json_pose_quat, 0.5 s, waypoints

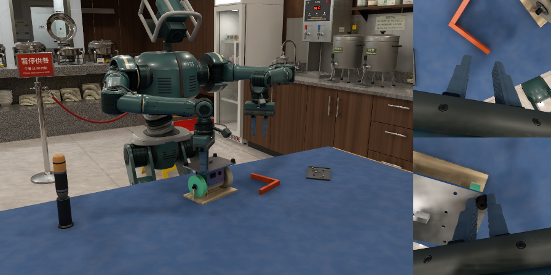R 493 -84 136, 0 0 -100, 71 -71 0, 15. L 431 195 209, 0 0 -100, -71 -70 0, 30. Base. Camera 1632 -723 590, -84 48 -26, 50 87 -1
{"right": {"position": [0.493, -0.084, 0.136], "rotation": [0.002, 0.924, 0.382, -0.001], "gripper": 0.015}, "left": {"position": [0.431, 0.195, 0.209], "rotation": [0.002, 0.923, -0.385, -0.001], "gripper": 0.030}, "base": [0.000, 0.000, 0.000]}

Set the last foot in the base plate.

{"right": {"position": [0.493, -0.085, 0.136], "gripper": 0.026}, "left": {"rotation": [0.002, 0.923, -0.384, -0.001]}}
